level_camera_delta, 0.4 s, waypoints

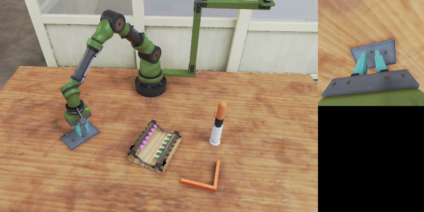R -335 839 760, 0 100 0, -74 0 -67, 26. Camera 884, 0 68 74, 100 0 0

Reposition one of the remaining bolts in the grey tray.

R498510500500500501500
